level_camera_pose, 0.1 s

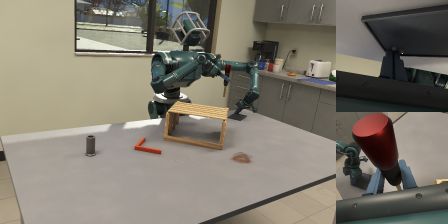R 395 289 1832, 87 49 -8, -10 0 -100, 29. L 553 570 2107, -33 79 52, -84 1 -54, 2. Base. Camera 589, 2 28 96, 100 -8 0
R599572708587549492490500400029 L638643777467579552416501446002 B500500500

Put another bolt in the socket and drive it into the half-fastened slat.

R599572708587549492490500400000 L638642777468579552416501447000
